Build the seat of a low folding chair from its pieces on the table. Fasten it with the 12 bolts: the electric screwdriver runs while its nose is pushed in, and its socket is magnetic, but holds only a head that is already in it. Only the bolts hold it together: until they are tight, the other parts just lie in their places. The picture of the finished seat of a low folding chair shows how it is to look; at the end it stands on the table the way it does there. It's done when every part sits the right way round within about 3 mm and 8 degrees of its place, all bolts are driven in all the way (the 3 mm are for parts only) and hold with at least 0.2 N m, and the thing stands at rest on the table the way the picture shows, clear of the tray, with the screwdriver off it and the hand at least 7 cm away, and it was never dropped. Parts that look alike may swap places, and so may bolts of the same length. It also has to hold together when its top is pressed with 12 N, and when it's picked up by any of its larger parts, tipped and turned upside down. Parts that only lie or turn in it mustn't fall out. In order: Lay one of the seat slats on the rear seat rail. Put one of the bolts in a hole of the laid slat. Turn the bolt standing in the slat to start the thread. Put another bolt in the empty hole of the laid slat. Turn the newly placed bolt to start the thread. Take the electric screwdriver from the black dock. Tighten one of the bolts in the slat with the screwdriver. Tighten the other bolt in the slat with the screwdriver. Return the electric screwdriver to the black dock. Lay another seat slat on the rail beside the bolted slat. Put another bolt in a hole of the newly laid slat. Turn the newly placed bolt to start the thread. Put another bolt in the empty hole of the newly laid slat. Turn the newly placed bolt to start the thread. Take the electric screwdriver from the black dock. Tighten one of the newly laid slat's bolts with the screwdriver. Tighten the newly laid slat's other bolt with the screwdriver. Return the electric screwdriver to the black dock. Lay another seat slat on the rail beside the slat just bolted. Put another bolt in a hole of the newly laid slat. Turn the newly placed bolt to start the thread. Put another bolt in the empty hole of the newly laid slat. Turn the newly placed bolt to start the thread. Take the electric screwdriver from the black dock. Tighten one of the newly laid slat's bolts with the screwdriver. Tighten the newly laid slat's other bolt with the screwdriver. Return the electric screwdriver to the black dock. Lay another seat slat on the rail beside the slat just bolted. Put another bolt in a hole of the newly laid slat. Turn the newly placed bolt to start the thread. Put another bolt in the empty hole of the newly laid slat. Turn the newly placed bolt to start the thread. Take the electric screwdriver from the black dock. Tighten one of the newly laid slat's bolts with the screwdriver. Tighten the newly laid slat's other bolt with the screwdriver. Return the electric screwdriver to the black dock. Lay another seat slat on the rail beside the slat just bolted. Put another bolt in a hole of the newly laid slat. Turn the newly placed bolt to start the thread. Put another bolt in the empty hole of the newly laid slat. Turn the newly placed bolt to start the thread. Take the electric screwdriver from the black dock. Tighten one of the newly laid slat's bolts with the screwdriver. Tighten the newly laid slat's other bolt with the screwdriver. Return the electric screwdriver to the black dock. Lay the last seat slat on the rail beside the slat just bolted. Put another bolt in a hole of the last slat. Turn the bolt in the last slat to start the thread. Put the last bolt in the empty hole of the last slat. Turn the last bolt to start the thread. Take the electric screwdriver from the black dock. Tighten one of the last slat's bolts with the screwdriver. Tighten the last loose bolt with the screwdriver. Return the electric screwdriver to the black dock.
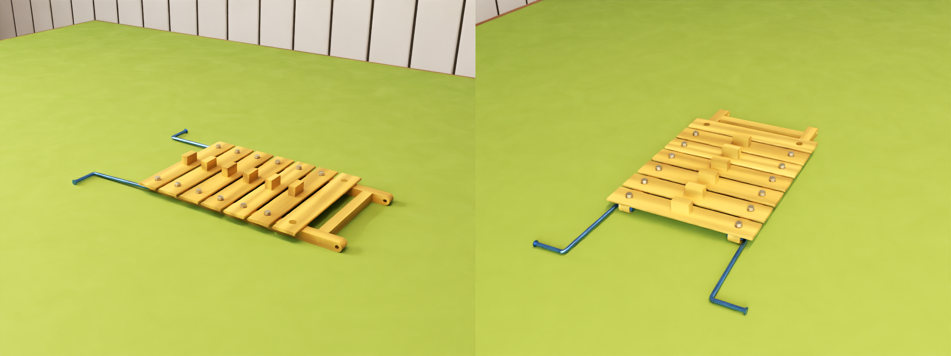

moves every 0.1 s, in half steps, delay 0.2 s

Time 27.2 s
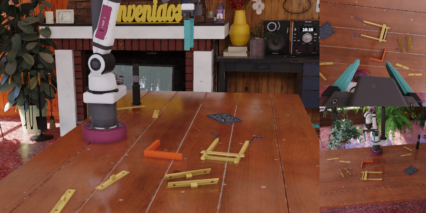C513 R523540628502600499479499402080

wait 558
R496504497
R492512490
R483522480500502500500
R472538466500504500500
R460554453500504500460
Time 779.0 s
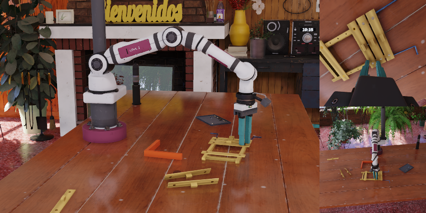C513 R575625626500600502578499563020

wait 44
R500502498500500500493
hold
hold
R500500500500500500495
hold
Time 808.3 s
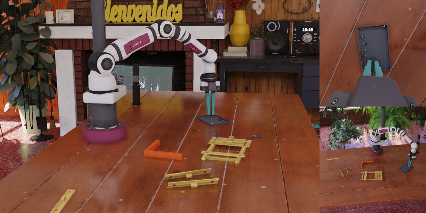C513 R555625734502599484402499482008

R500508500500498500500
R502508500
R500508500
R500506500
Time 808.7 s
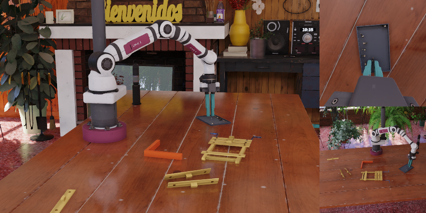C513 R555627734502599484402499480008

R500504498
hold
R500500500
R500500500500500500497
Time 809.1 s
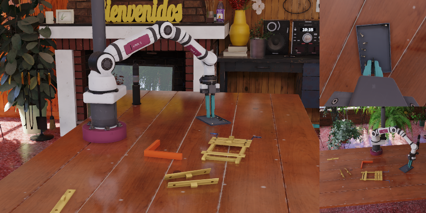C513 R555628734502599484402499480008

hold
hold
hold
hold
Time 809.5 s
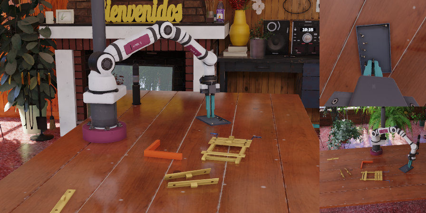C513 R555628733502599484402499480006

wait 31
R500498502
R500496502
R500492500
R500486498
R500482488502504500500
R497482475506508501500
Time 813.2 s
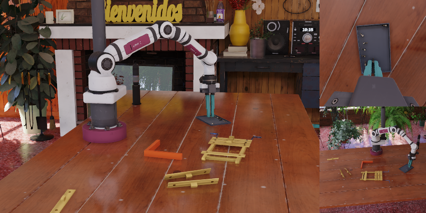C513 R555627734502599485402499480006

R492484456514514501500
R490486439520522500500
R487486420529530500500
R486486406537538499500
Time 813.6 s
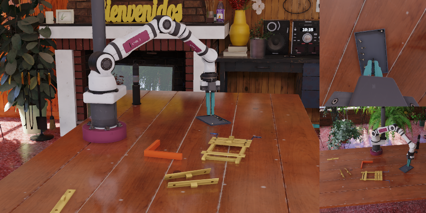C513 R554623728501599490401500486006

R489488402542542496500
R493488403544546492500
R494486405545550489500
R496484407544550484500
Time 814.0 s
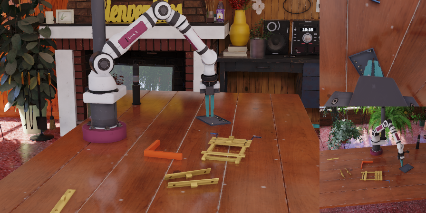C513 R552620707506598520401503517006

R496488407541550478500
R497492404540552473500
R500494396536552470500
R501494390535552466500
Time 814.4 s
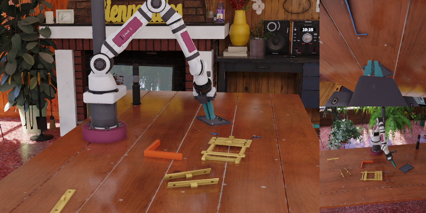C513 R551617687531584544415504553006

R500492386530550463500
R499490382526548462500
R498494385520544463500
R497500393517538467500
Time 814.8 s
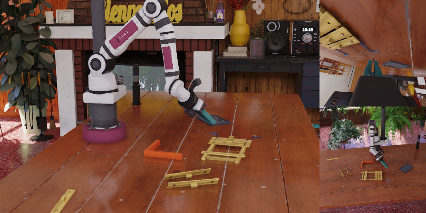C513 R550615662566561544442505581006

R495506411511530474500
R497512434508522481500
R500516459504512489500
R500520480501506494500
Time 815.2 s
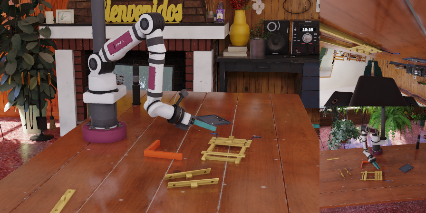C513 R548615641587540529466506594006

R502518492
R502514498
R502508500
R500504500
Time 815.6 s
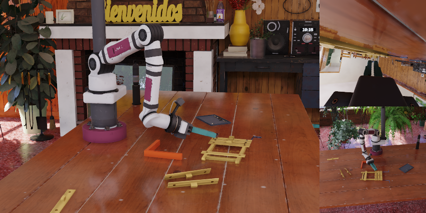C513 R548619637590536526470506595006

R500502500
hold
hold
hold
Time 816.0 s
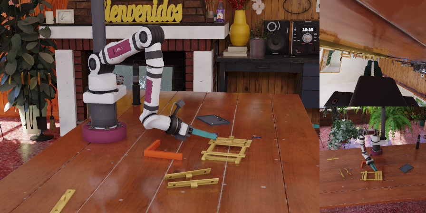C513 R549620637590536526470506595006

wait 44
R500500500502500500500
R498502500
R498506500502500502500
R500506500
R500506500
hold
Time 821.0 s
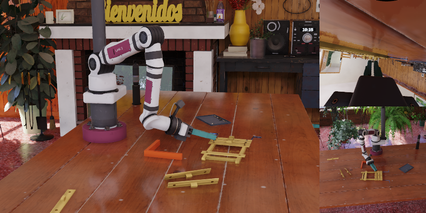C513 R548621637589537527470504595006

R500502500
R500502500
hold
hold
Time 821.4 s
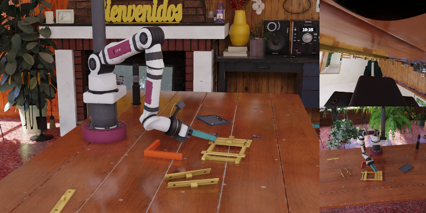C513 R548621637589537527470504595006

hold
hold
R500502500
hold
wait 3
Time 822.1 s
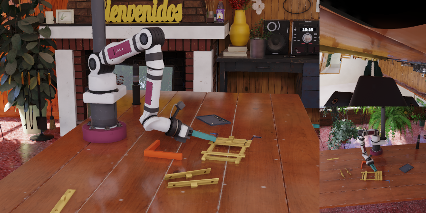C513 R548622637589537527470504595006

R500502500
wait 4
R500502500
hold
hold
hold
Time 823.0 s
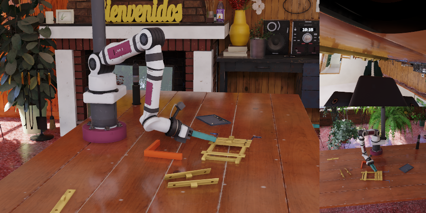C513 R548622637589537527470504595006

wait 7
R500502500
hold
hold
hold
hold
R500502500
hold
hold
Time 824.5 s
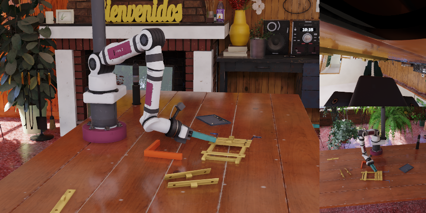C513 R548622637589537526470504595006

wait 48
R500500500500500500510
hold
hold
hold
hold
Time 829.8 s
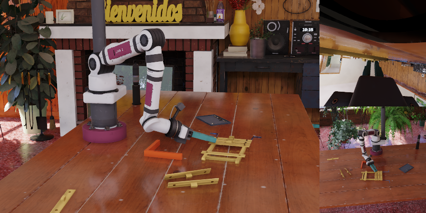C513 R548623637589536527470504595016

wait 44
R500498500
R500496502
R500492502
R500486500
R500484500496494499500
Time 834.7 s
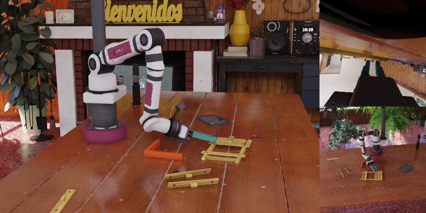C513 R548622637589537526470504595016

R500482502491486496500
R501482504479474492500
R503482507470464488504
R502486509461452482500
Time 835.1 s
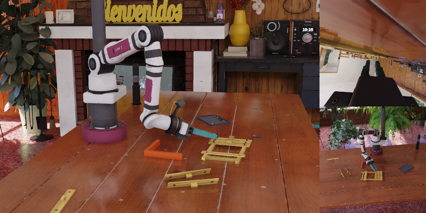C513 R548618637588537531464510593016

R500488508456442477500
R498492508452436474500
R496494507451436472500
R495496507451436470500
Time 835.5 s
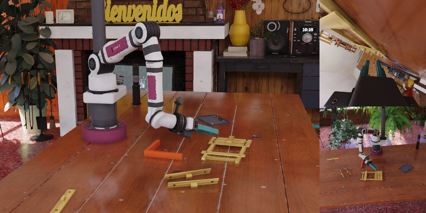C513 R548616639578537551437542565020

R495496505451436468500
R495498505454436466500
R495498505458436465500
R495500505458436463500
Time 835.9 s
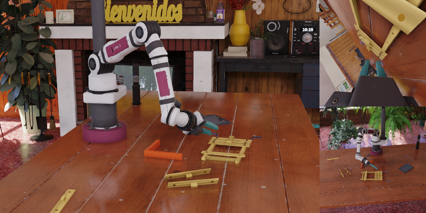C513 R546615640558544569432572511020

R495502503461436462500
R497502504463434462500
R498502502463434462500
R496502499465434460500
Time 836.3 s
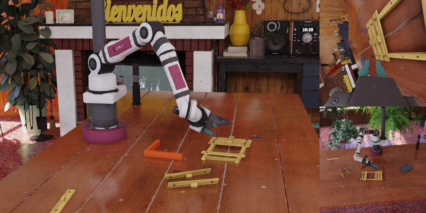C513 R545616640535554577461583460020

R496502499467432461500
R496504499467430461500
R496504497469430461500
R497504495471430462500
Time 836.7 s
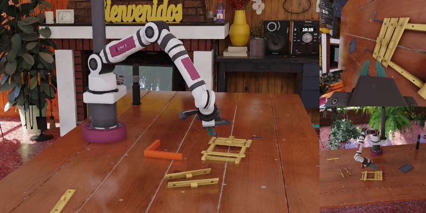C513 R545617640514566573513572432020

R499504496473430462500
R499506496472428464500
R499506496474426466500
R501506494476426467500
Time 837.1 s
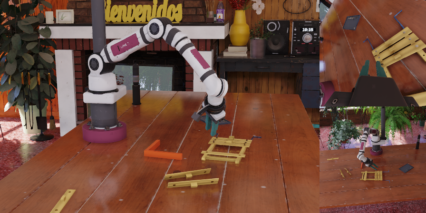C513 R545618638500579561566546441020

R504504493476426469500
R504504493475424471500
R504504493475424471500
R504504493475424473500
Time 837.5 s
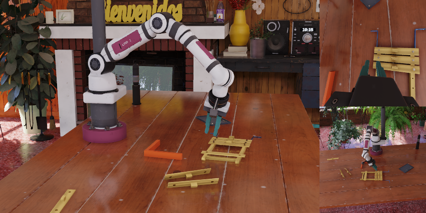C513 R546619637491590542597518482020

R505506495474422475500
R505508495476424477500
R505508493477428481500
R505508493481440484500
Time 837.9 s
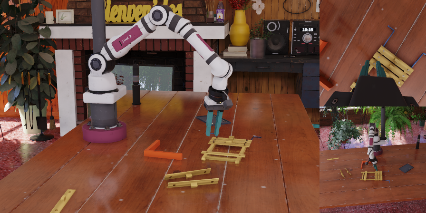C513 R547620636492597522595501530020

R505512495484456489500
R502514498489472492500
R502514500495486497500
R502512500498494500500
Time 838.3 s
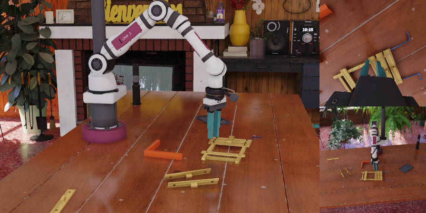C513 R549622635498600504571499571020

R502510500
R500506500
R500504500
hold
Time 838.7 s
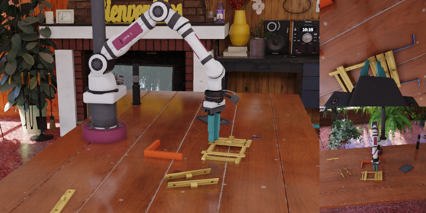C513 R549624635499600502568499574020

hold
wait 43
R500502500
R500502500500500500493
hold
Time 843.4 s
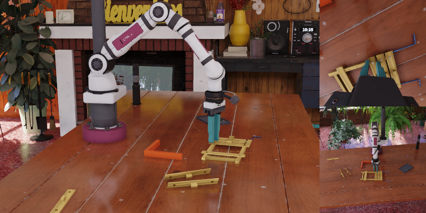C513 R549625635499600502568499574020

hold
R500500500500500500495
hold
R500500500500500500497
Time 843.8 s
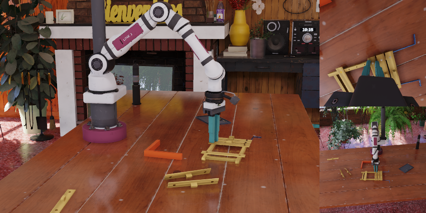C513 R549625635499600502568499574008

hold
hold
R500500500500526500500
R500502500500570500500
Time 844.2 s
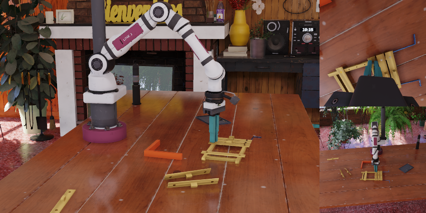C513 R549625635499600502568499574006

R500502500498600500500
R500502500498610500500
R500502500500614500500
R500502500500614500500
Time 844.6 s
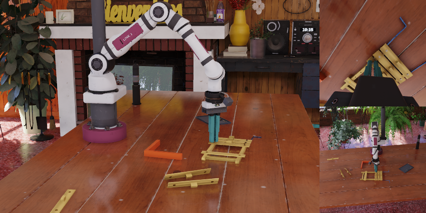C513 R549625635500600502598499519006

R500502500498612500500
R500502500498612500500
R500502500500612500500
R500502500500612500500
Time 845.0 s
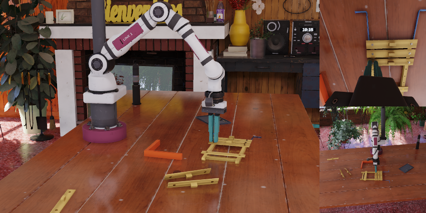C513 R547625634502600500580499439006

R500502500500612500500
R500502500500612500500
R500502500500612500500
R500502500500612500500
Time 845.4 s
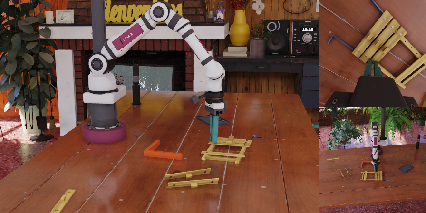C513 R547625635502600499509499400006

R498502500500588500500
R498502500500544500500
hold
hold
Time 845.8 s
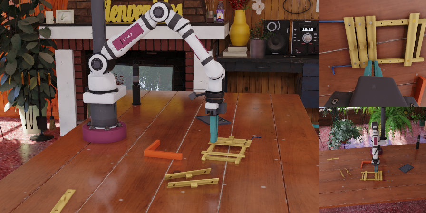C513 R546625635501600498452499413006

hold
R500502500500500502500
R500502500500528502500
R500502500500572500500
R500502500500602500500
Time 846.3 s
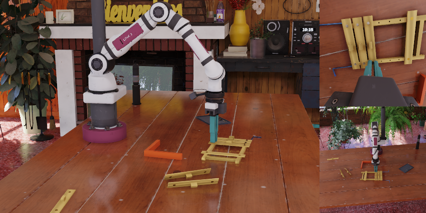C513 R546625635500600498450499414006

R500502500500612500500
R500502500500614500500
R500502500498612500500
R500502500498612500500
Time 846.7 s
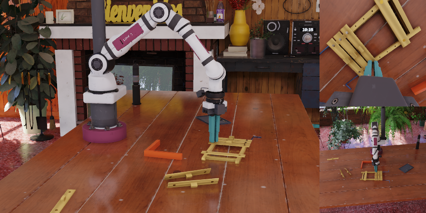C513 R546625636499600498407498462006

R500502500498612498500
R500502500500612498500
R500502500500612500500
R500502500500614500500
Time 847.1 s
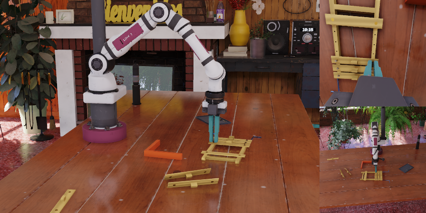C513 R547625637498600499410499544006

R500502500498612500500
R500502500498612500500
R500502500498612500508
R500500500500582498500
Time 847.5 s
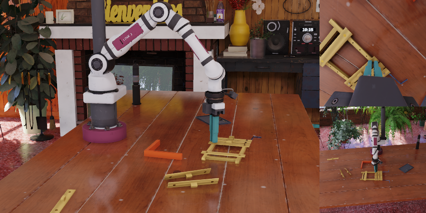C513 R549625636497600500482499598006

R500500500500540498500
R500500500500510500500
hold
R500500500500470500500
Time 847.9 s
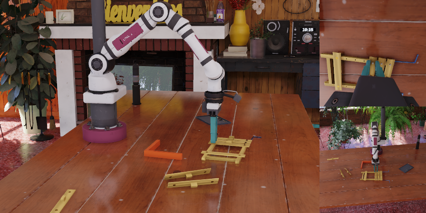C513 R549625636499600502530499595014

R500498500500426500500
R500498500500398500500
R500500500500390500500
R500500500500390500500
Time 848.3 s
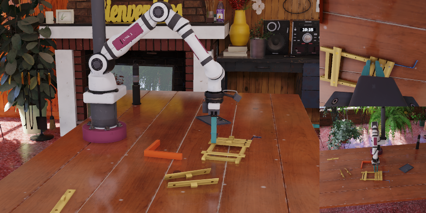C513 R549625636498600501495499600014

R500500500502388500500
R500500500502390502500
R500500500500390500500
R500500500500388500500
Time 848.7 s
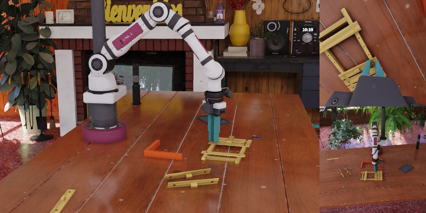C513 R548625637498600500424499565014

R500500500500388500500
R500500500502390500500
R500500500502390500500
R500500500500390500500
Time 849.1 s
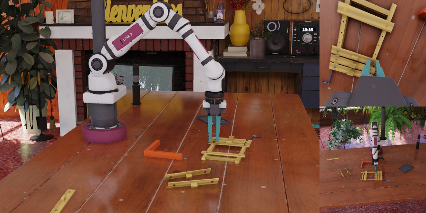C513 R547625637499600498401499487014

R500500500500390500500
R500500500500388502500
R500500500500388500500
R500500500500390500500
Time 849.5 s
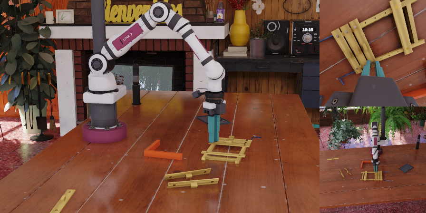C513 R546625636500600499441499419014

R500500500500390500500
R500500500500390500500
R500500500500390500494
R500500500500418500500
